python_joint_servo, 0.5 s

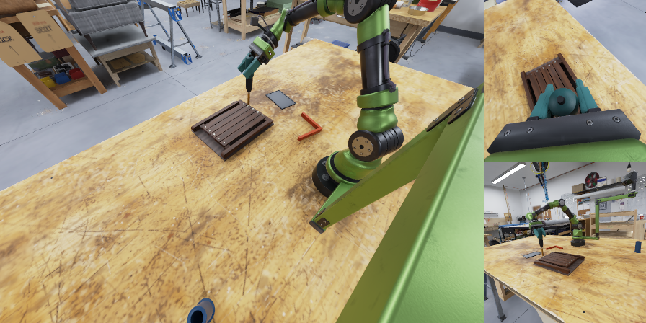R joints 20 35 -2 80 26 91 42, 515 -21 210, 25 72 -65, 94 -33 0, 41. Camera 32 450 536, 41 -40 -82, -69 -72 0
arm.servo_j([0.350, 0.609, -0.031, 1.391, 0.456, 1.593, 0.741])
arm.gripper.move(0.041)

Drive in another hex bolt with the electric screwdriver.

arm.servo_j([0.351, 0.613, -0.031, 1.413, 0.468, 1.572, 0.728])
arm.gripper.move(0.032)
